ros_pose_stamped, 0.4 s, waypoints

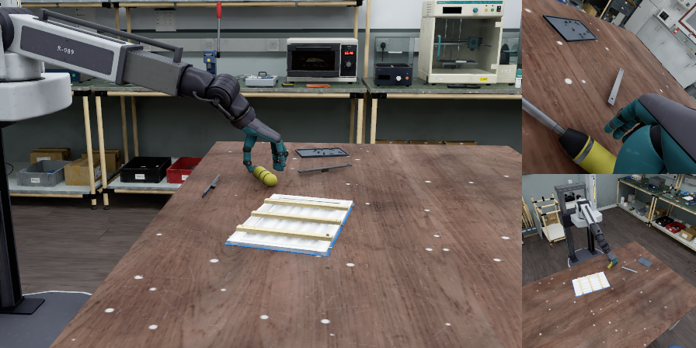R 719 -29 798, 0 0 -100, 90 43 0, 56, tips 15 12 122, 21 82 123, 4 83 123, -12 84 120, -28 85 106. Base. Camera 841 -1466 1165, -9 96 -26, 100 9 0
pose: {position: {x: 0.7190, y: -0.0291, z: 0.7984}, orientation: {x: -0.533, y: -0.846, z: -0.001, w: 0.002}}
gripper: {position: 0.0556}
thumb: {thumb_x: 0.0151, thumb_y: 0.0121, thumb_z: 0.1218}
index: {index_x: 0.0208, index_y: 0.0824, index_z: 0.1233}
middle: {middle_x: 0.0040, middle_y: 0.0830, middle_z: 0.1227}
ring: {ring_x: -0.0124, ring_y: 0.0835, ring_z: 0.1197}
little: {little_x: -0.0281, little_y: 0.0846, little_z: 0.1057}
base: {forward: 0.0000, left: 0.0000, turn_left: 0.000}

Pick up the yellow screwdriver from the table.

pose: {position: {x: 0.7180, y: -0.0304, z: 0.7815}, orientation: {x: -0.538, y: -0.843, z: -0.001, w: 0.001}}
gripper: {position: 0.0561}
thumb: {thumb_x: 0.0152, thumb_y: 0.0125, thumb_z: 0.1219}
index: {index_x: 0.0208, index_y: 0.0826, index_z: 0.1233}
middle: {middle_x: 0.0040, middle_y: 0.0832, middle_z: 0.1228}
ring: {ring_x: -0.0124, ring_y: 0.0833, ring_z: 0.1197}
little: {little_x: -0.0281, little_y: 0.0847, little_z: 0.1061}
